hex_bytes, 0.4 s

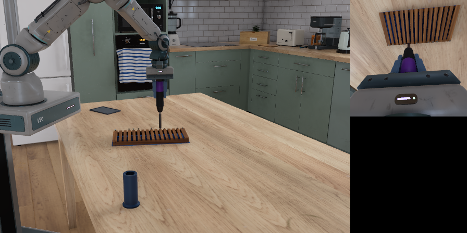R -66 337 1560, 0 100 1, -99 0 -13, 31. Base. Camera 513, 0 27 96, 100 0 0

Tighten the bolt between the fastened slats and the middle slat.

7FC7F6809800800800CDD800800800
